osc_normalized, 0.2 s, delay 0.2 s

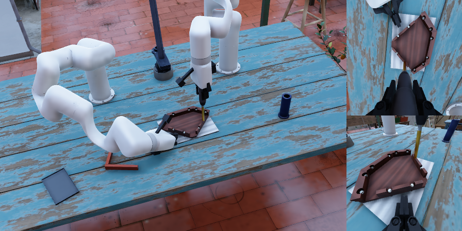R 480 -81 31, -48 71 -52, 83 56 0, 0. L 423 70 188, 1 1 -100, -98 -17 -1, 33. Camera 1536 -289 1113, -73 15 -67, 27 96 -7

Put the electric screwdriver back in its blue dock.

[0.000, 0.000, 0.000, 0.000, 0.000, 0.000, 1.00, 0.005, -0.007, 0.042, 0.000, 0.000, 0.000, 1.00]
